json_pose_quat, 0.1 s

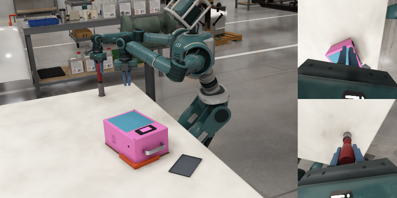R 609 -209 175, 2 3 -100, 74 -67 -1, 34. L 421 340 266, 0 -1 -100, -100 9 0, 9. Base. Camera 387 1971 833, -4 -93 -38, -100 6 -5
{"right": {"position": [0.609, -0.209, 0.175], "rotation": [0.011, -0.913, -0.407, -0.017], "gripper": 0.034}, "left": {"position": [0.421, 0.340, 0.266], "rotation": [0.001, 0.673, -0.739, 0.003], "gripper": 0.009}, "base": [0.000, 0.000, 0.000]}

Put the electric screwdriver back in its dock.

{"right": {"position": [0.609, -0.209, 0.173], "gripper": 0.000}, "left": {"position": [0.421, 0.341, 0.266]}}
